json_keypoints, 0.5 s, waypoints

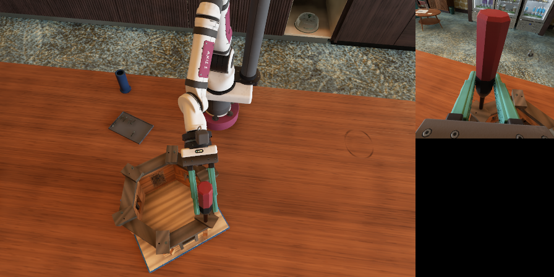R 495 18 300, 88 24 -42, 26 -97 0, 30. Camera 707 46 936, -53 -6 -85, -12 99 0
{"arm": {"points": [390.3, -10.6, 350.5, 489.1, 41.6, 300.2, 501.9, -6.2, 300.1]}}

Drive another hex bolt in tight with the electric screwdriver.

{"arm": {"points": [383.9, -16.4, 377.4, 483.8, 28.0, 326.9, 490.1, 9.0, 326.8]}}
